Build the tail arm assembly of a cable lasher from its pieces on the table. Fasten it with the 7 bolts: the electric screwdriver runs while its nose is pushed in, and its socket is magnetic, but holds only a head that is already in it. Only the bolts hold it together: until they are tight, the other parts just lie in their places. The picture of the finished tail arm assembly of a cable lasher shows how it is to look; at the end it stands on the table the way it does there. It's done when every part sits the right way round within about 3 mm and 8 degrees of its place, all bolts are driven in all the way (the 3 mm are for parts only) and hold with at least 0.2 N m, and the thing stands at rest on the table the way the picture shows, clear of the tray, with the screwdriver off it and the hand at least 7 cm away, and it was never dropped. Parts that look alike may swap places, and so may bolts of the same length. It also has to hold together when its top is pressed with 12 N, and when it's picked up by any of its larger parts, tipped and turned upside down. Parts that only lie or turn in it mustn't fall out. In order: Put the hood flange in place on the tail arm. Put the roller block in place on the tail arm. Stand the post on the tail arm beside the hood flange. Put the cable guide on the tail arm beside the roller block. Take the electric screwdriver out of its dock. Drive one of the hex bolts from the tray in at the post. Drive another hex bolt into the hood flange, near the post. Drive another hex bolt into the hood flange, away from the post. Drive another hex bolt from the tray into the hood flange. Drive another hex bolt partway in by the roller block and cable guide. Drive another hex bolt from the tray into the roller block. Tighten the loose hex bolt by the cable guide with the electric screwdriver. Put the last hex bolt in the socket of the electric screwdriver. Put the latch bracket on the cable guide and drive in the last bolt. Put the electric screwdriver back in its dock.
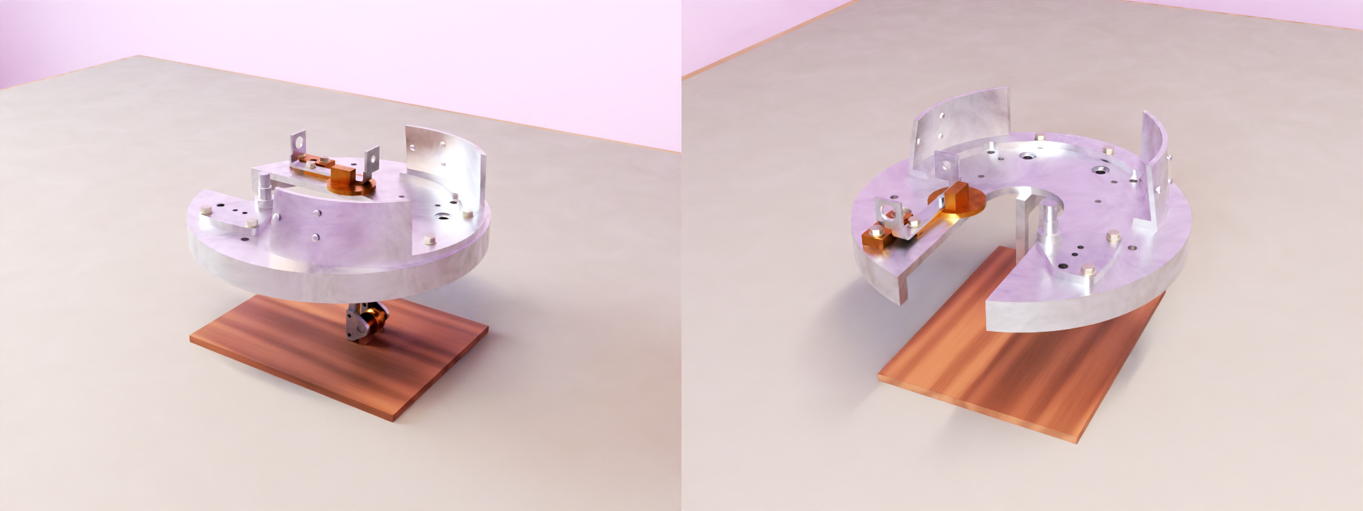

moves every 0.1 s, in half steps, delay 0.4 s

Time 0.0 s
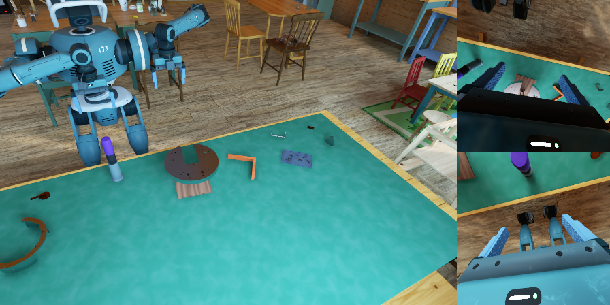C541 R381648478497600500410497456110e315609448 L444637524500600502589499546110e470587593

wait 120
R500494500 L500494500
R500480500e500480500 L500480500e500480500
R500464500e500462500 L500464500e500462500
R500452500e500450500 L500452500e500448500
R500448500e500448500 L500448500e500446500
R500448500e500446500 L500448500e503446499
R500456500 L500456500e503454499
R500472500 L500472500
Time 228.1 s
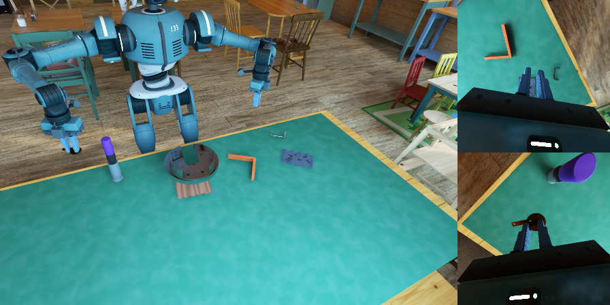C541 R377661434502600499600498503017e322606486 L540653519498600502539499592014e554618590

R597504526500534500500
R598506524500534500500
R598510524500534500500
R597514523500534500500
R597516523500534500500e576502473
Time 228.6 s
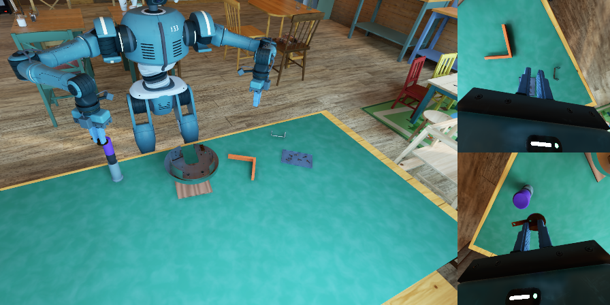C541 R400656441502600498597497475017e333605477 L540653519499600502539499592014e554618590

R597518523499534497500 Le500502500
R595520522499534497500e581508481
R594524524500534500500
R594518524500534500500
R592522528500532500500
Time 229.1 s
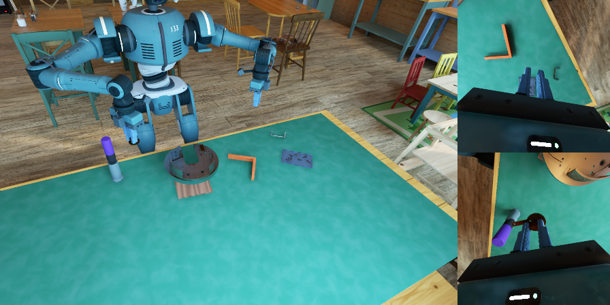C541 R426659447501600498584498446017e353607468 L540653519498600502539499592014e554618590

R592524528500532500500
R594524529500534500500
R597522528498534499500
R595518527498532499500
R585520524499530497500
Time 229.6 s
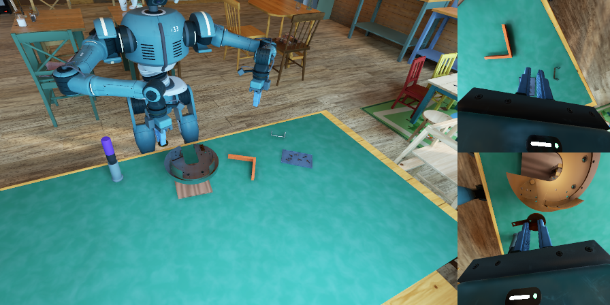C541 R450665454500600498564498423017e375610465 L540653519499600502539499592014e554619590

R571522521501526498500
R547522514500518500500
R527518508498510499500
R512508502
R503502499
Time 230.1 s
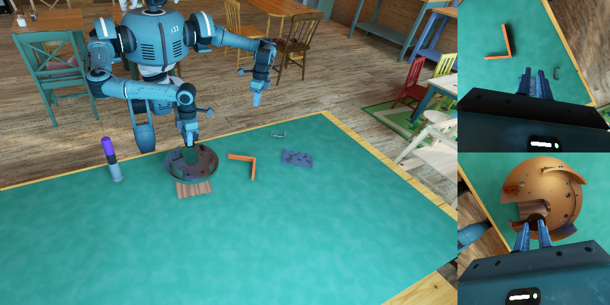C541 R475671461500600497539498408017e399613470 L540653519499600502539499592014e554619590

hold
hold
hold
hold
hold
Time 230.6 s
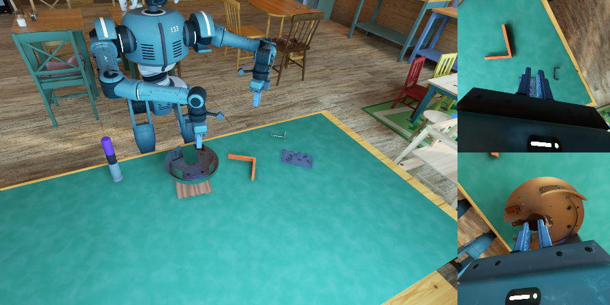C541 R482675463500600497530497405017e406615473 L540653519498600502539499592014e554619590

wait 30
R502502501
R502510501
R503522504
R503534504500498500500
R504542505
R504538502
R502530501
R500520500
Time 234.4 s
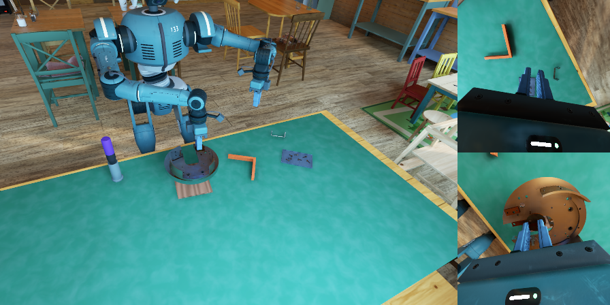C541 R482678463500600497530497405017e406616473 L540653519498600502539499592014e554619590

R500512500
R500506500
hold
hold
hold
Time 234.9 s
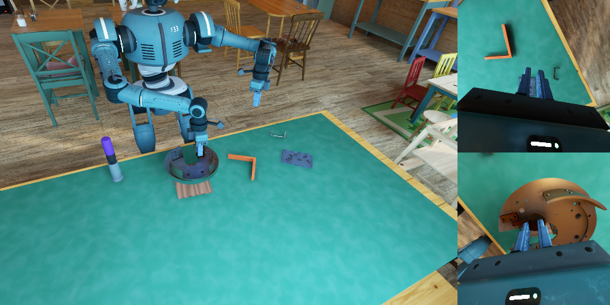C541 R482686463500600497531497405017e408620474 L540653519498600502539499592014e554619590

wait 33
R500502500
R500504500
R500508500
hold
hold
hold
R500506500
hold
hold
hold
hold
R500504500
hold
R500506500
hold
hold
hold
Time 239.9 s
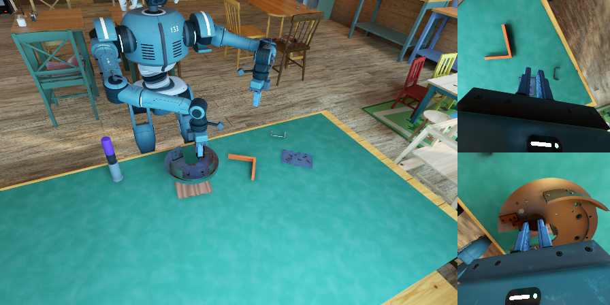C541 R482686463500600497531497405017e408621474 L539653519498600502539499592014e554619590

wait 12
R501504498
R499504497
R498506499
R497504501
R496504503
R496506503
R499506502
R502506501
hold
R504504502
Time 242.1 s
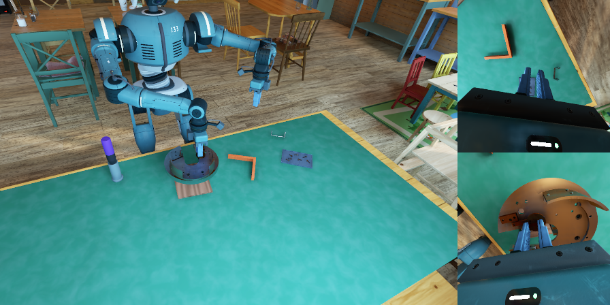C541 R482686463500600497531497405017e407621474 L540653519498600502539499592014e554619590

R504504500
R504506497
R502504496
R498504495
hold
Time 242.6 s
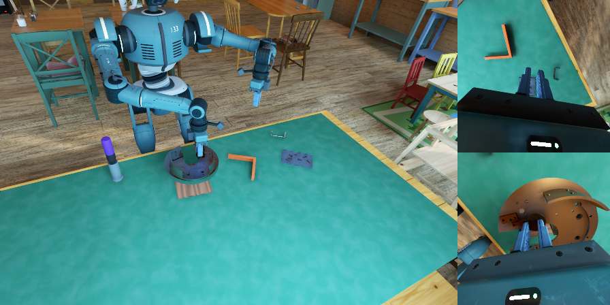C541 R483686464500600497531497405017e408621475 L539653519499600502539499592014e554619590

R494506494
hold
R492504498
hold
R495506502
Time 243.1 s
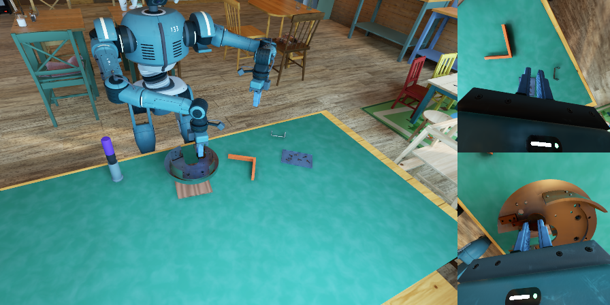C541 R483686463500600497531497405017e408621475 L540653519498600502539499592014e554619590

R495506504
R497504505
hold
R500506504
hold
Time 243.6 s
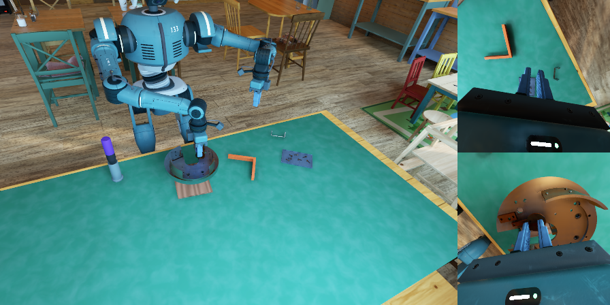C541 R482686463500600497531497405017e407621474 L540653519498600502539499592014e554619590

R502506505
R504504505
hold
R504506502
hold
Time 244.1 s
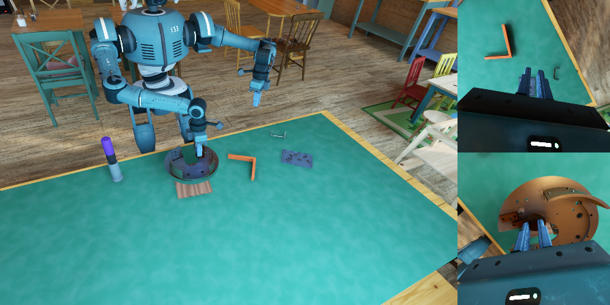C541 R482686464500600497531497405017e407621474 L539653519498600502539499592014e554619590

R503504499
R504504497
R505506498
R504504497
R502504496
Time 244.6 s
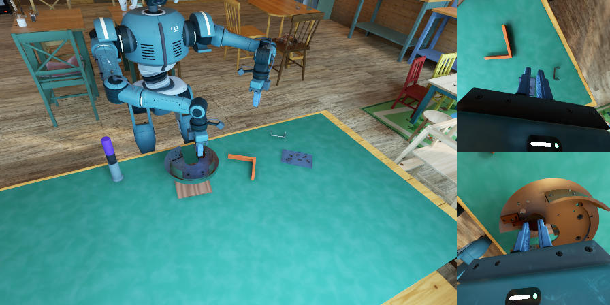C541 R483686464500600497531497405017e408621475 L539653519499600502539499592014e554619590

R500504496
R498504495
R497506494
R497504494
R495504493
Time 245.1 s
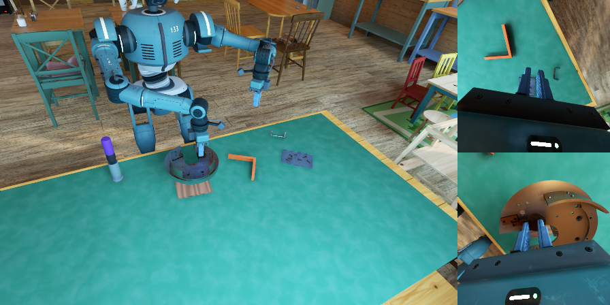C541 R483686464500600497531497405017e409621475 L539653519498600502539499592014e554619590

R494506494
hold
R496504498
R494504499
R493506501
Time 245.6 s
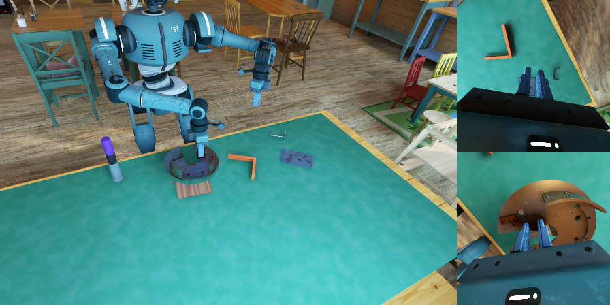C541 R483686463500600497531497405017e408621475 L540653519498600502539499592014e554619590

R495506502
R495504504
hold
R498506504
hold
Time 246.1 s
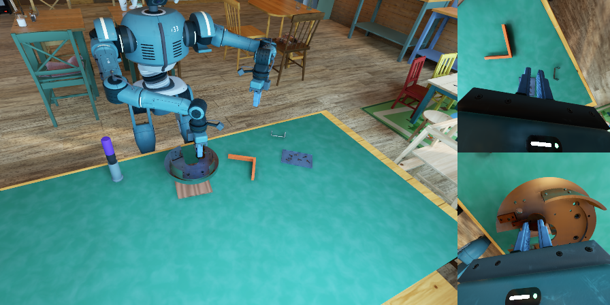C541 R482686463500600497531497405017e407621474 L540653519498600502539499592014e554619590

R500506504
R499504506
hold
R501506503
R503506504
R503504504
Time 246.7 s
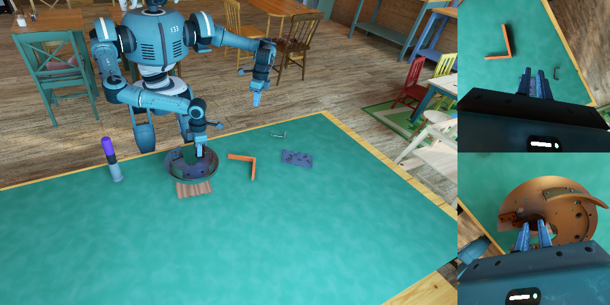C541 R482686463500600497531497405017e407621474 L539653519498600502539499592014e554619590

R504504502
R504504500
R504504500
R504504500
R504504497
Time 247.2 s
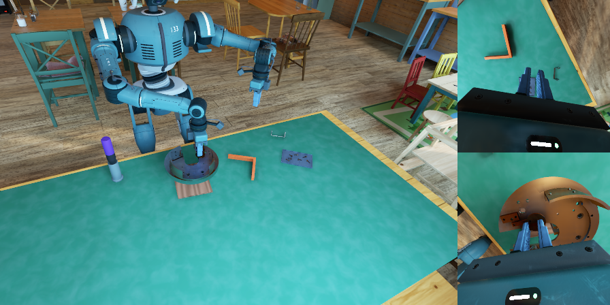C541 R482686464500600497531497405017e407621474 L539653519499600502539499592014e554619590

hold
R502504496
R500504496
R497504494
hold
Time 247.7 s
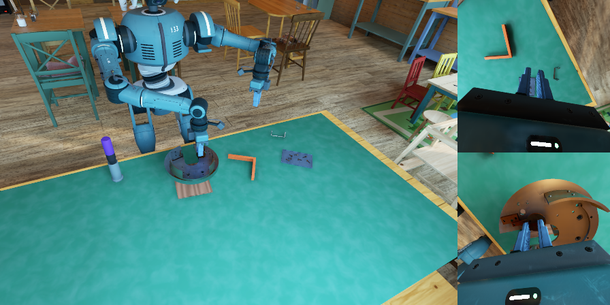C541 R483686464500600497531497405017e408621475 L539653519499600502539499592014e554619590

R496504498
R497506501500502500500
R496504503502504501500
R496504503501502503500
R497506501499496502500
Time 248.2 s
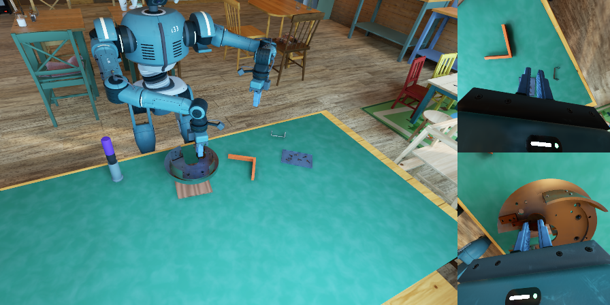C541 R483686463500600497531497405017e408621475 L540653519498600502539499592014e554619590

R500506500500492500500
R499504502500496500500
R499504502500504500500
R499504502500506500500
R502504501
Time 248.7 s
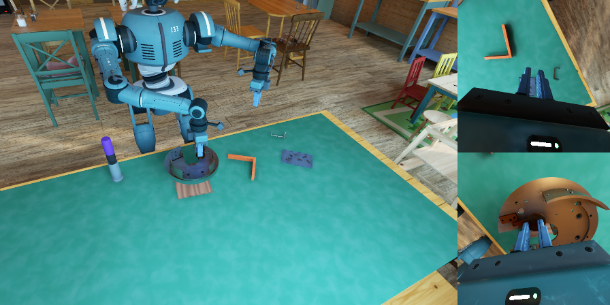C541 R482686463500600497530497405017e408621474 L540653519498600502539499592014e554619590

R502504501502498501500
R502506501502494501500
R502504501500494500500
R504504500500500500500
R502504501500506500500
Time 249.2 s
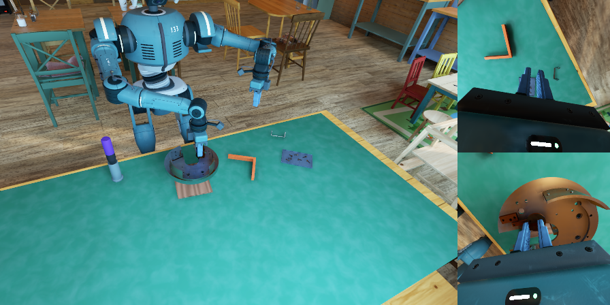C541 R482686463500600497530497405017e407621474 L539653519498600502539499592014e554619590

R502504501500506500500
R501504498500500500500
R499504497500494500500
R496504498
hold
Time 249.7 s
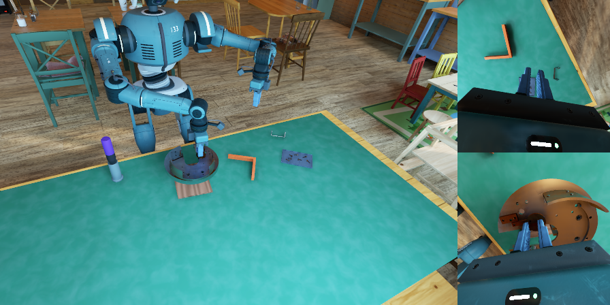C541 R483686463500600498531498405017e408621475 L539653519498600502539499592014e554619590

R496504498499506502500
R496504498499508502500
R497504501499502502500
R497506501500494500500
R497504501500492500500
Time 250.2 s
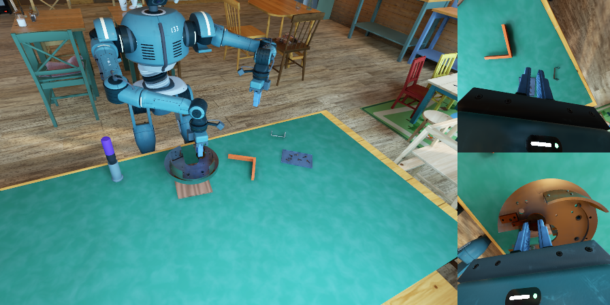C541 R483686463500600498532498405017e408621474 L540653519498600502539499592014e554619590

R499504502
R501504503499504502500
R501506503500508500500
R503504504
R504504502502498501500
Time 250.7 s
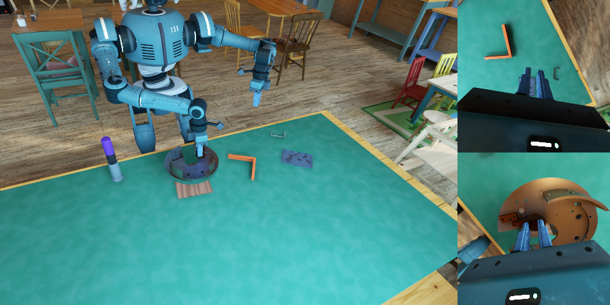C541 R482686463500600497532497405017e407621474 L540653519498600502539499592014e554619590

R504504500502492501500
hold
R504504497500502500500
R502504496500508500500
hold
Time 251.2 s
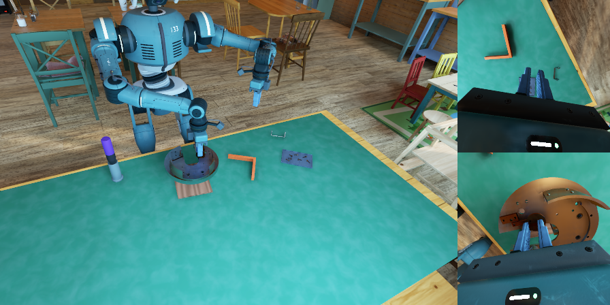C541 R482686464500600497530497405017e408621475 L539653519499600502539499592014e554619590

R497504496500498500500
R495504497498494499500
R495504497500494500500
R495504497499500502500
R496504498499506502500
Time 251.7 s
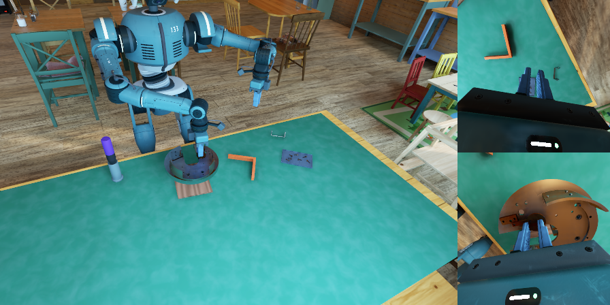C541 R483686463500600498529498404017e408621475 L540653519498600502539499592014e554619590

R496504500499508502500
R496504503500502500500
R498504504500494500500
R499504502500492500500
R497504501
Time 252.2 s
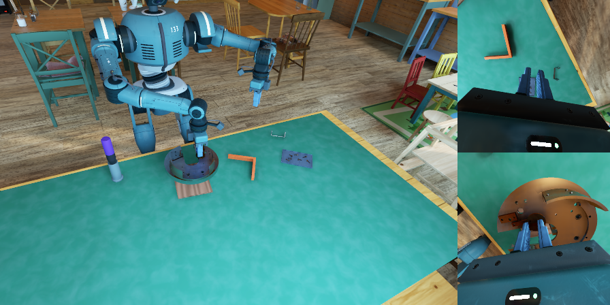C541 R482686463500600497531497405017e408621474 L540653519498600502539499592014e554619590

R497506501
R498504499
R498504499501502503500
R500502500499502502500
R500504500
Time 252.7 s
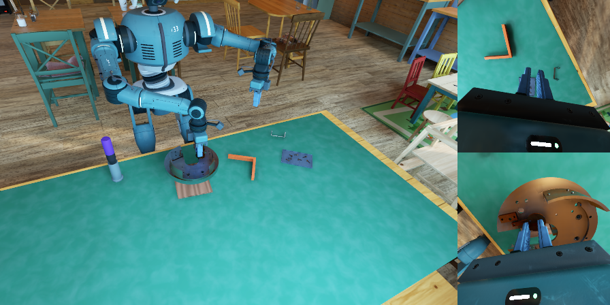C541 R482687463501600497533497406017e407621474 L540653519498600502539499592014e554619590

R500504500
R500504500
R500504500499500497500
R500504500
R500504500
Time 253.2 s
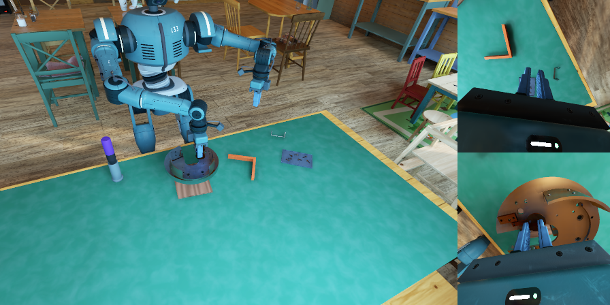C541 R482688463500600497532497405017e408622475 L540653519498600502539499592014e554619590

R500506500
R500508500
hold
R500506500
R500506500501500503500
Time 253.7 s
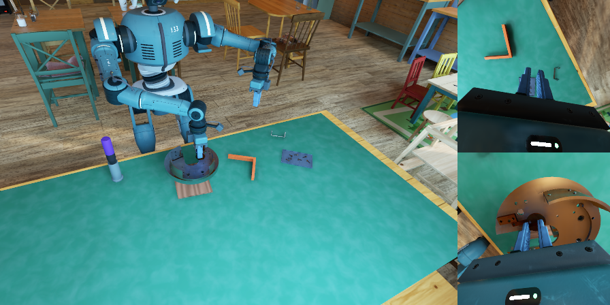C541 R482689463501600497532497405017e407622474 L539653519498600502539499592014e554619590

R500504500
hold
R500500500
hold
hold
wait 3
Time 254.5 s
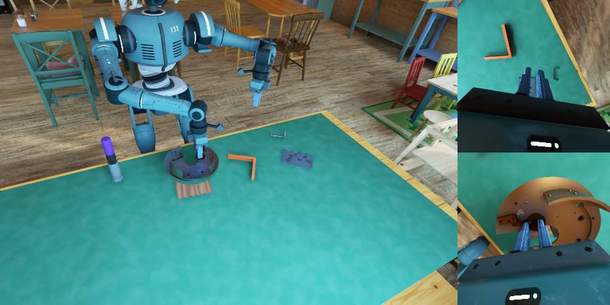C541 R482689463500600497532497405017e408622475 L540653519498600502539499592014e554619590

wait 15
R500500500500500500515
R500500500500500500509
hold
hold
hold
R501496498
R501488498
R500474500
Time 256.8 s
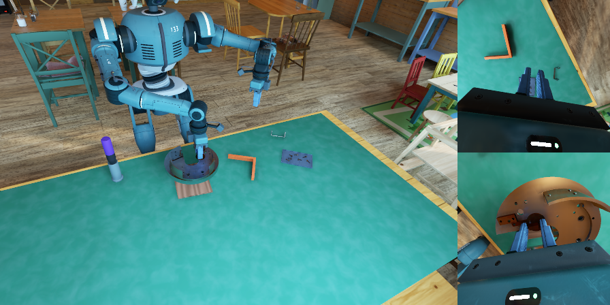C541 R482689463500600497532497405026e408622475 L540653519498600502539499592014e554619590

R500464500
R501454498
R501454498
R499462497
R497476501
hold
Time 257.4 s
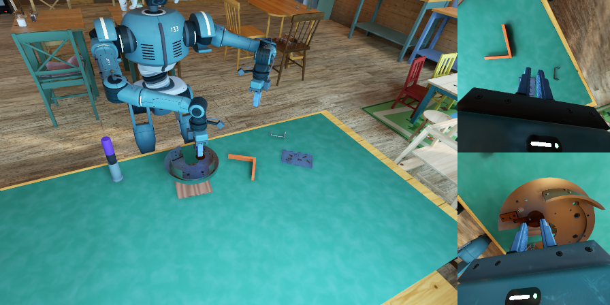C541 R482684463500600497532497405026e407620474 L540653519498600502539499592014e554619590

R500498500
hold
hold
hold
hold
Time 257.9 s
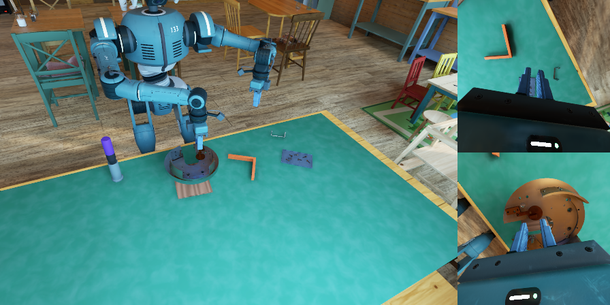C541 R482676463500600497532497405026e407616473 L540653519498600502539499592014e554619590

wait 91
R497498501500498500540
R493494501500492500540
R487490499499484502540
R473488499497468505540
R460488498497450510540
R447490496498438512540
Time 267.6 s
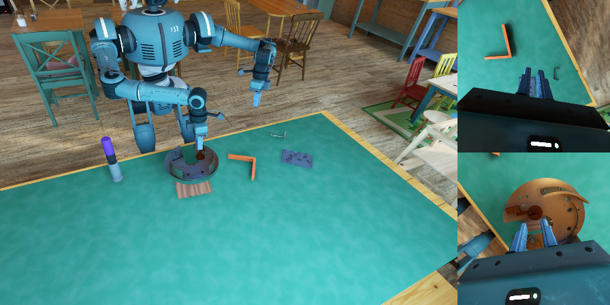C541 R482675463500600497533497406033e407616473 L540653519498600502539499592014e554619590

R441492495498434512536
R440492497499432513500
R440492497501430514500
R441494495502430517500
R440494492504432518500
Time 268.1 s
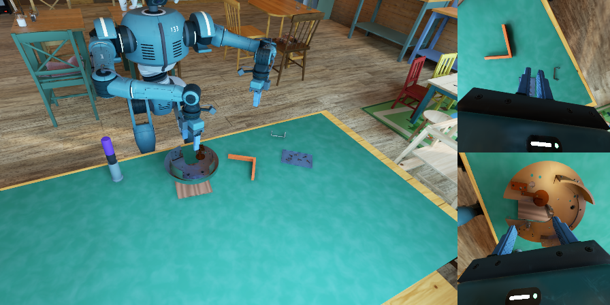C541 R472673463494600494567499426078e401613470 L540653519498600502539499592014e554619590

R441494495506432519500
R443492496507432517500
R445492497508432518500
R446492495509432521500
R443492496511432522500
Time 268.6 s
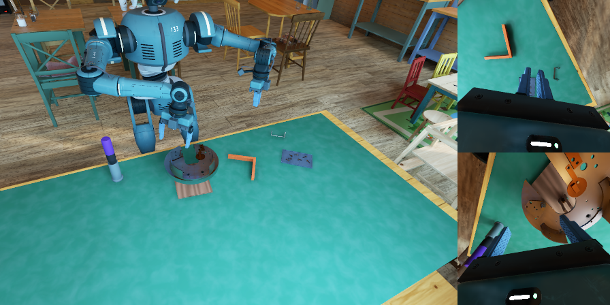C541 R457671462486598489597512480100e391609467 L540653519498600502539499592014e554619590

R443492496511434522500
R443490496514434521500
R443490496515434522500
R443492496516436525500
R441490495518436526500e470474502
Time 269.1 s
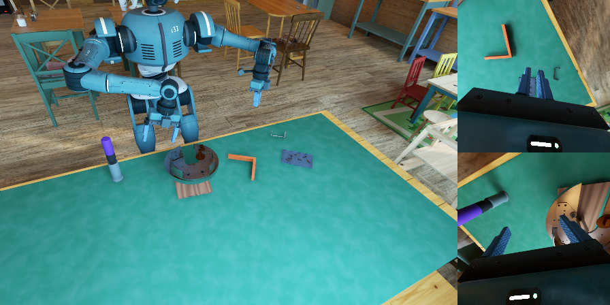C541 R441669461477596485586528542100e382606465 L540653519498600502539499592014e554619590

R443490496518436526500e471458502
R443490496520438527500
R443492496521438528500
R440494497524438527500
R443490496524440527500e470466509
